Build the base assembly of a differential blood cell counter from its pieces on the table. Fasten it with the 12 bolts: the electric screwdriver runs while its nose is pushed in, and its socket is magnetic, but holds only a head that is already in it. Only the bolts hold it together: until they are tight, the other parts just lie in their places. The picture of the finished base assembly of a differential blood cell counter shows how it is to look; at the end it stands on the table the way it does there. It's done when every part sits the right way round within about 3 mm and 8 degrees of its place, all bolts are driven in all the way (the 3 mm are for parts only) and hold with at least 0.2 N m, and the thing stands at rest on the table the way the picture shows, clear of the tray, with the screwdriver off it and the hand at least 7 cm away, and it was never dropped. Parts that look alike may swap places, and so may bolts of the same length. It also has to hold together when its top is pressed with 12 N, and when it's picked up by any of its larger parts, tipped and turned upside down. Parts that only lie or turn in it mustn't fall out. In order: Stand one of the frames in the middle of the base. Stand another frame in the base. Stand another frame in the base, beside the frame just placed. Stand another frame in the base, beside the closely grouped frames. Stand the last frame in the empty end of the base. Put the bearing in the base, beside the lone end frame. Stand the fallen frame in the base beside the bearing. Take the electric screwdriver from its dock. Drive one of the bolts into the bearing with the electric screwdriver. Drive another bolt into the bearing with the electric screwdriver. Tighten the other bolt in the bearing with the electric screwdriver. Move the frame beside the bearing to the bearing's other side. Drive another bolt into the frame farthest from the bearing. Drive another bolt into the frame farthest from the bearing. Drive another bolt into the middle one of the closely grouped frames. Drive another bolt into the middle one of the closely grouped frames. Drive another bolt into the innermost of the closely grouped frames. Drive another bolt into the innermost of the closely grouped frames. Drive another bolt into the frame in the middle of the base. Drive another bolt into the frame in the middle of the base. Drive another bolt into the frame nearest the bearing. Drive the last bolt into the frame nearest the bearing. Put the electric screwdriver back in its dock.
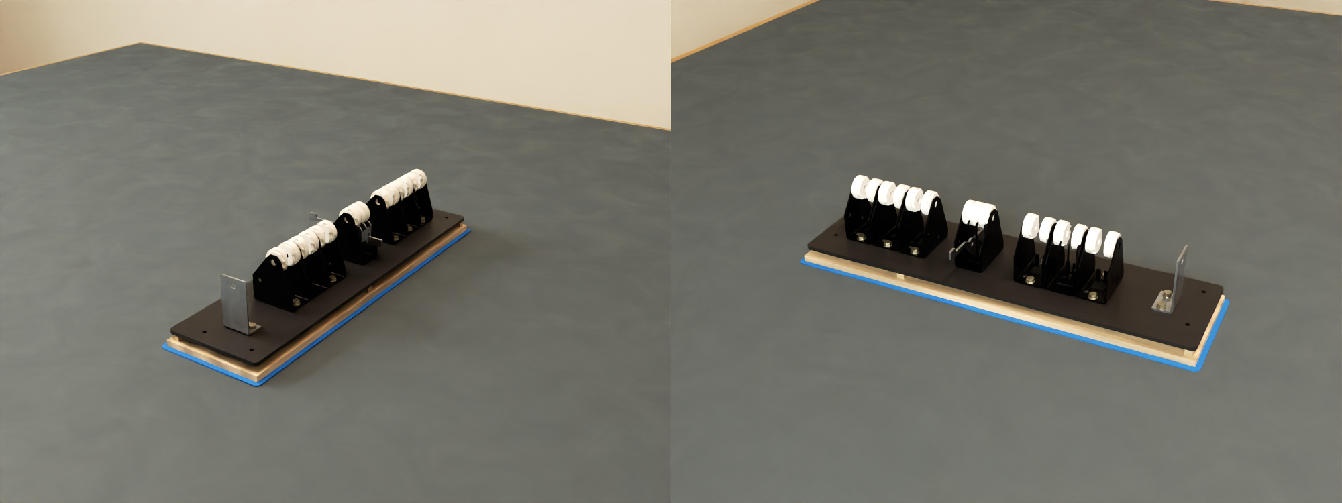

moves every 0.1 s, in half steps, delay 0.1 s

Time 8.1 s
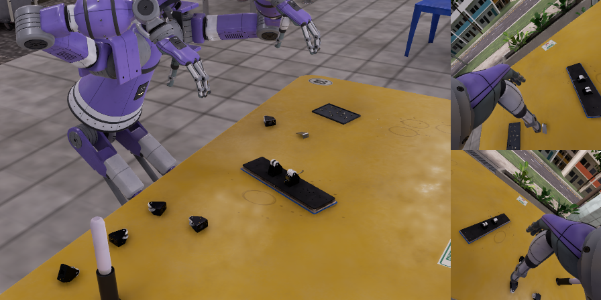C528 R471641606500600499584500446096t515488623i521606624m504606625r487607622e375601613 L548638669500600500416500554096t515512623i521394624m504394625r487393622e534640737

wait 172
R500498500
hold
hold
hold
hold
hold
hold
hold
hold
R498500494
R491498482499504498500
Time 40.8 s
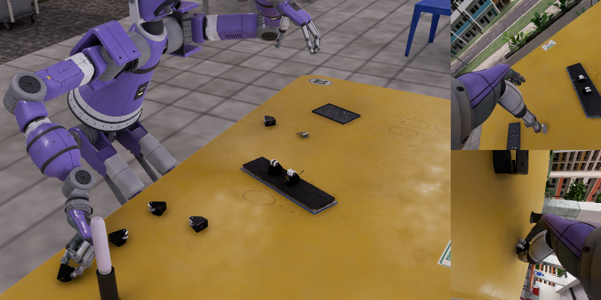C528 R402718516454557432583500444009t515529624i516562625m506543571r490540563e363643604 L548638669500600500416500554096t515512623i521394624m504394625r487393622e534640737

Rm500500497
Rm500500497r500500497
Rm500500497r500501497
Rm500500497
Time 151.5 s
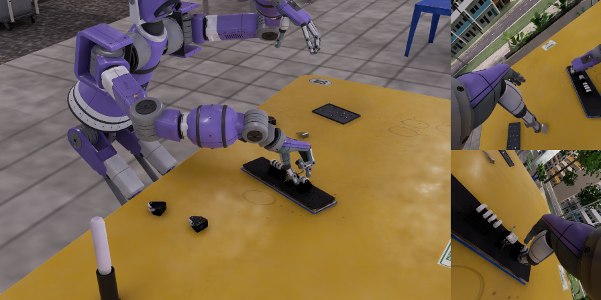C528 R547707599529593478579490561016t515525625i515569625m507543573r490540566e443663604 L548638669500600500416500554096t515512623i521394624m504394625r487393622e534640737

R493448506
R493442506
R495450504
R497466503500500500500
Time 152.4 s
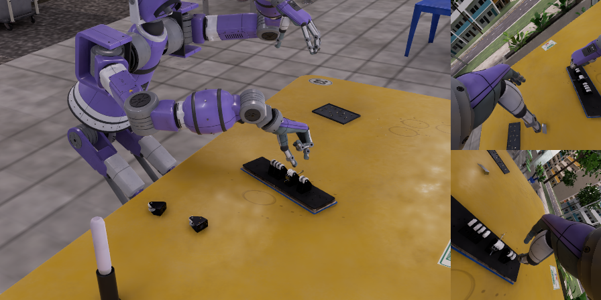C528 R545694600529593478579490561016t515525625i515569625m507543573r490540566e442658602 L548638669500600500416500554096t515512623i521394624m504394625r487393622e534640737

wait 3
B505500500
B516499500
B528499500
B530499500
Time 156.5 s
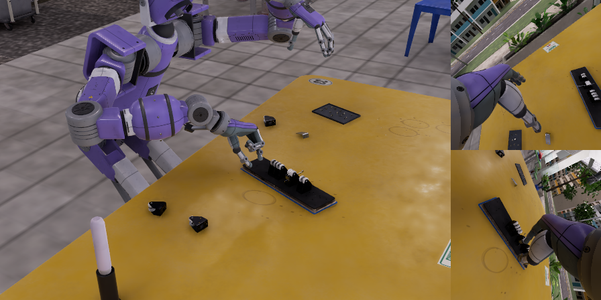C528 R509697602543584466570493571016t515525625i515569625m507543574r490540566e400656587 L557638662500600500416500554096t515512623i521394624m504394625r487393622e543640731

R407516464490492494500
R416514453488492493500
R422516443488492493500
R428516435490492494500
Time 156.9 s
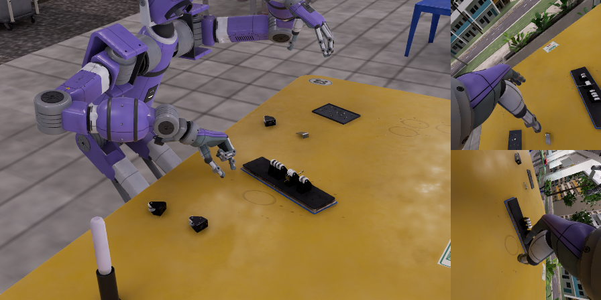C528 R491700593549579462566496575016t515525625i515569625m507543574r490540566e381649593 L557638662500600500416500554096t515512623i521394624m504394625r487393622e543640731

R431516430490492494500
R435516424490492494500
R441514423490494494500
R446512424490494494500
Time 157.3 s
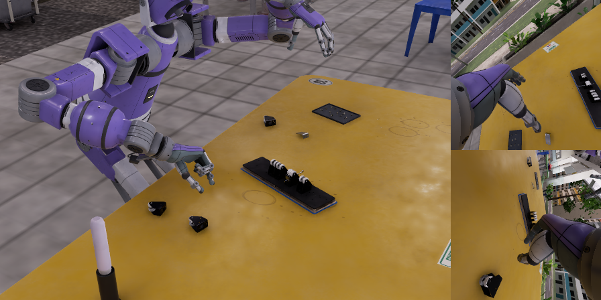C528 R477703578554574460562498579016t515525625i515569625m507543574r490540566e372643598 L557638662500600500416500554096t515512623i521394624m504394625r487393622e543640731

R450512431490494494500
R463518448
R481524470498498499500
R496520487
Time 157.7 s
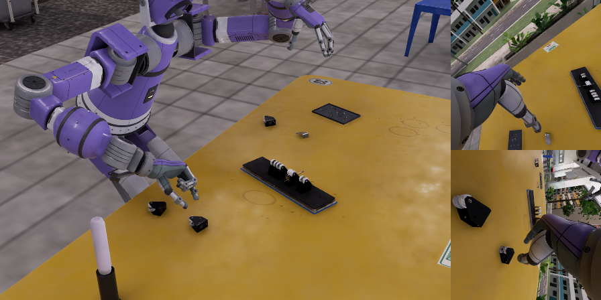C528 R470706567557571458559500581016t515525625i515569625m507543574r490540566e371643599 L557638662500600500416500554096t515512623i521394624m504394625r487393622e543640731

hold
R500502500498500501500
hold
hold
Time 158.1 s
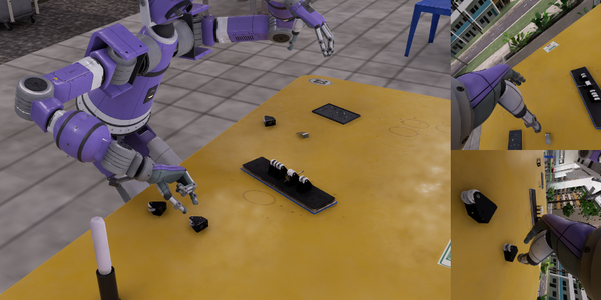C528 R469708566557571458559501581016t515525625i515569625m507543574r490540566e371644599 L557638662500600500416500554096t515512623i521394624m504394625r487393622e543640731

hold
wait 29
R500508500500498500500
R499520502502496499500
R501530502
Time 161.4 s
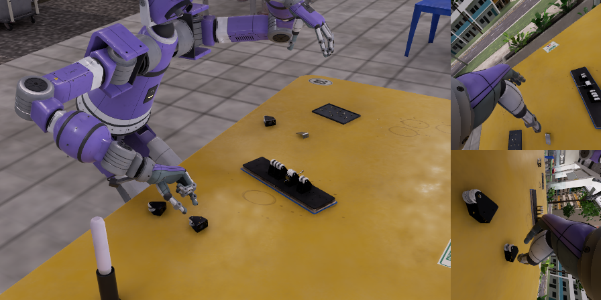C528 R469710567558571459558500582016t515525625i515569625m507543574r490540566e372644598 L557638662500600500416500554096t515512623i521394624m504394625r487393622e543640731

R504534499501496502500
R505530496
R505522496
R505516495
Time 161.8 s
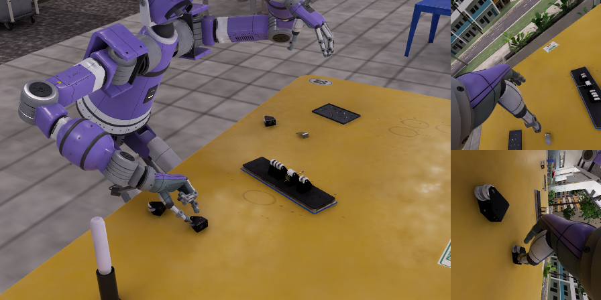C528 R471716566558571460556501583016t515525625i515569625m507543574r490540566e374646596 L557638662500600500416500554096t515512623i521394624m504394625r487393622e543640731

R505514496
R503510497
hold
hold
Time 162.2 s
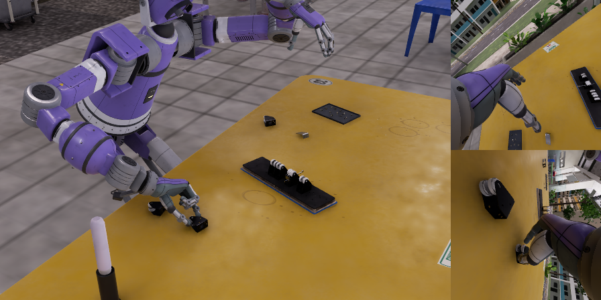C528 R471717566558571460557501582016t515525625i515569625m507543574r490540566e376648596 L557638662500600500416500554096t515512623i521394624m504394625r487393622e543640731

R500500500
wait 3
Rt500503499
Rt500507499i499496500
hold
Rt500504500i500495500
Rt500503500i501495500
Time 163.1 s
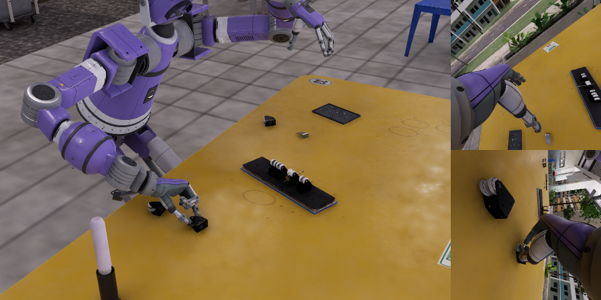C528 R471717566558571460557501582008t515531624i515565625m507543574r490540566e376648596 L557638662500600500416500554096t515512623i521394624m504394625r487393622e543640731

Rt500503500i501495500
Rt500504500i500495500
Rt500501499i500497499
Rt501506498i501494498m500500499r500500498
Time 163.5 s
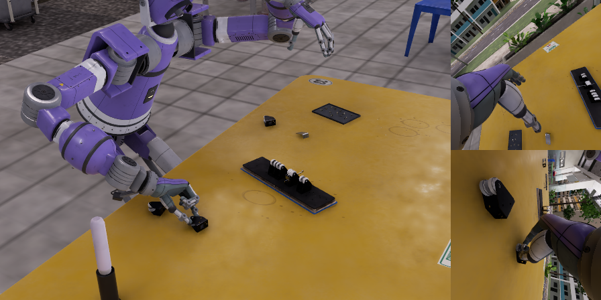C528 R471717566558571460557501583006t515532625i515562626m507543574r490540566e376648596 L557638662500600500416500554096t515512623i521394624m504394625r487393622e543640731

Rt501508497i501492497m500500497r500500497
hold
Rm500500497r500500497
Rm500500497r500500497
Rm500500497
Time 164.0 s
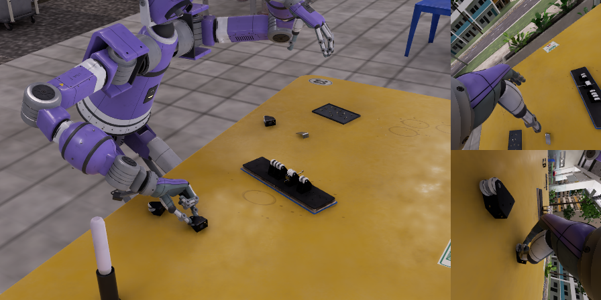C528 R471717566558571460557501582005t515533624i515561625m507543570r490540562e376648596 L557638662500600500416500554096t515512623i521394624m504394625r487393622e543640731

Rm500500497r500500497
Rm500500497
Rm500500497r500501497
Rm500500497
Rr500501498
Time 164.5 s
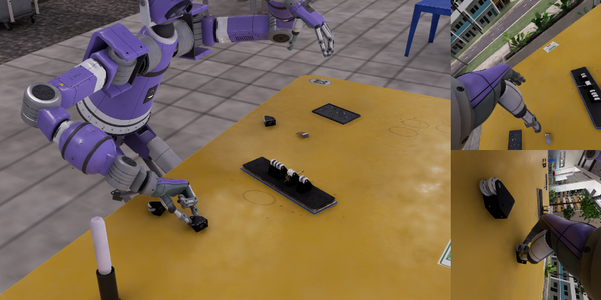C528 R471717566558571460557501582005t515533624i515561625m507544564r490541557e376648596 L557638662500600500416500554096t515512623i521394624m504394625r487393622e543640731

Rm500501498r500501499
hold
Rr500501499
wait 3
R500496500
R500482500
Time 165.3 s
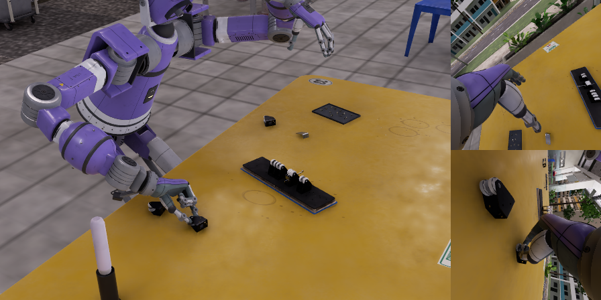C528 R471717566558571460557501583005t515533624i515561625m507545563r490543556e376648596 L557638662500600500416500554096t515512623i521394624m504394625r487393622e543640731

R505468503504502501500
R524464506523510508500
R547468512542518515500
R563478516554524522500
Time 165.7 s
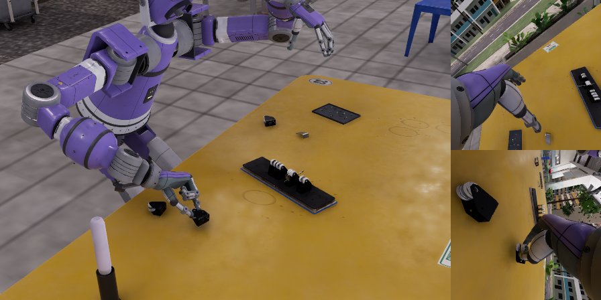C528 R477711568549582471564489576005t515533624i515561625m507545563r490543556e378648595 L557638662500600500416500554096t515512623i521394624m504394625r487393622e543640731

R567486517557526526500e567524471
R564492515559528525500
R564492515558528523500
R564494515558528523500
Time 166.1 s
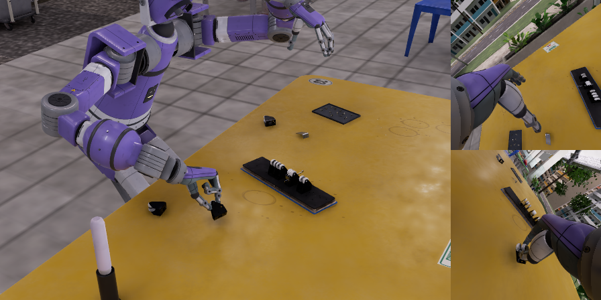C528 R490709572531595501580474554005t515533624i515561625m507545563r490543556e393653589 L557638662500600500416500554096t515512623i521394624m504394625r487393622e543640731

R566492515558528523500
R566494515561528525500
R564496513559528525500e585512493
R566494513559528525500
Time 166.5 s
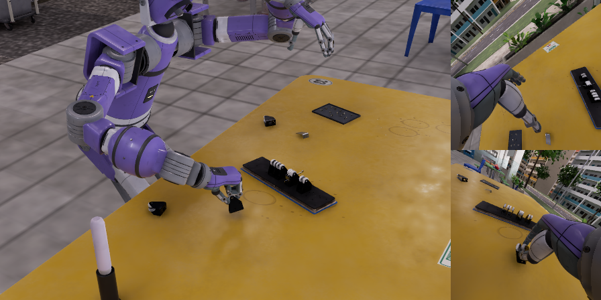C528 R501708576519593533592471528005t515533624i515561625m507545563r490543556e410657587 L557638662500600500416500554096t515512623i521394624m504394625r487393622e543640731

R566496513558526523500i501492498e583532506
R560500514556526522500e574546513
R552506515551524521500t500508498
R536512511535516513500e545532514
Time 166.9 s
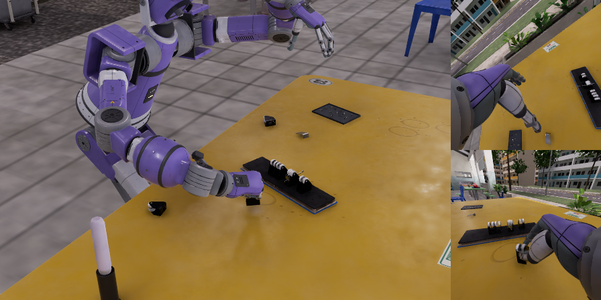C528 R514707580514576564598481501005t515533624i515561625m507544563r490543556e426664589 L557638662500600500416500554096t515512623i521394624m504394625r487393622e543640731

R521522507519508507500
R507516502
R500504500501502502500
hold
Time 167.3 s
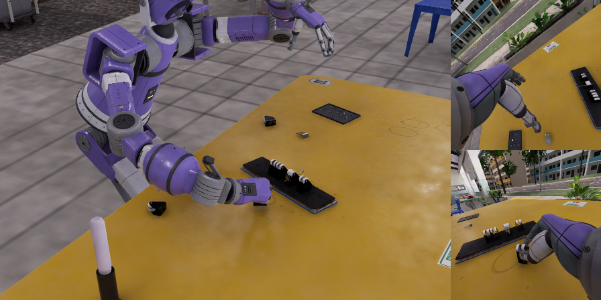C528 R516710581514570570599485496005t514533624i515561625m507544563r490543556e429667590 L557638662500600500416500554096t515512623i521394624m504394625r487393622e543640731

R500500500
hold
hold
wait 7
Rt502507499
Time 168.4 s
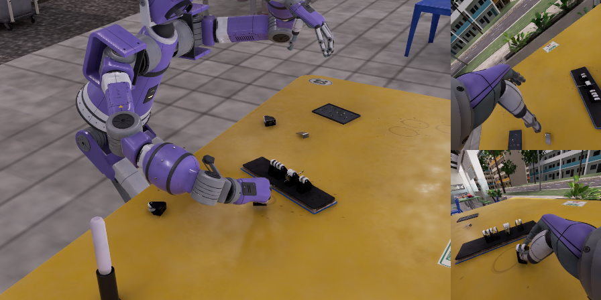C528 R516710581514570570599485496005t514533624i515561625m507544563r490543556e429667590 L557638662500600500416500554096t515512623i521394624m504394625r487393622e543640731

hold
Rt502508498
hold
hold
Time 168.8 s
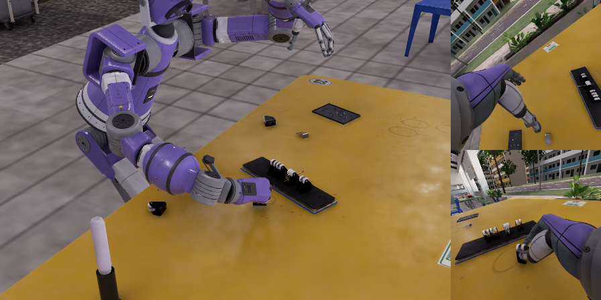C528 R516710581514570570599485496005t515533624i515561625m507544563r490543556e429667590 L557638662500600500416500554096t515512623i521394624m504394625r487393622e543640731

hold
Rt500507498
hold
hold
Rt501508498
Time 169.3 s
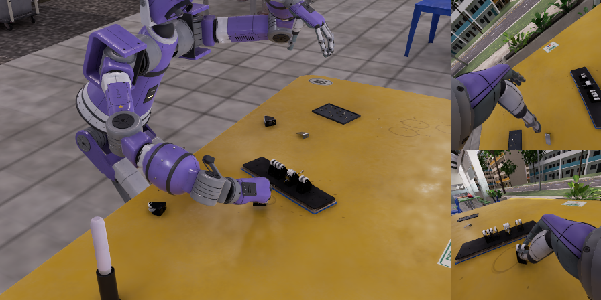C528 R516710581514570570599485496005t515533624i515561625m507544563r490543556e429667590 L557638662500600500416500554096t515512623i521394624m504394625r487393622e543640731

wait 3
R500502500502500499500
R500506500506500500500
R500510500509500502500
R502510499509500502500e520516511
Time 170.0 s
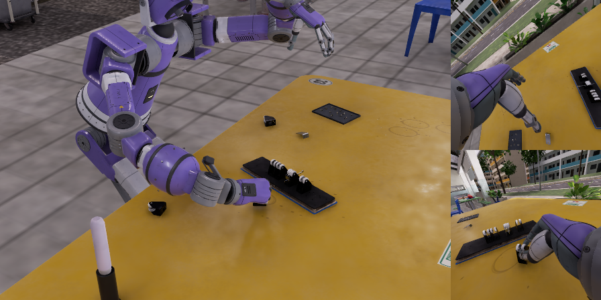C528 R516711581514568572599485495005t515533624i515561625m507544563r490543556e431668591 L557638662500600500416500554096t515512623i521394624m504394625r487393622e543640731

R500510500506500500500
R500510500504500501500
R500508500
hold
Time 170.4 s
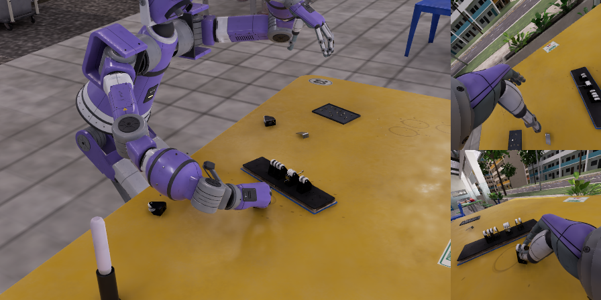C528 R516712581513566574599486494005t515533624i515561625m507544563r490543556e433670592 L557638662500600500416500554096t515512623i521394624m504394625r487393622e543640731

R500504500
hold
R502504499
hold
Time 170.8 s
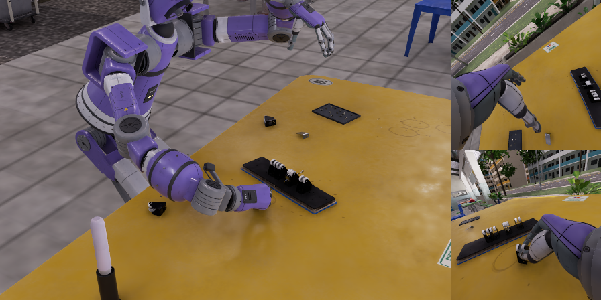C528 R516713581513566574599486495005t515533624i515561625m507544563r490543556e434671592 L557638662500600500416500554096t515512623i521394624m504394625r487393622e543640731

R500500500
Ri501493498
hold
hold
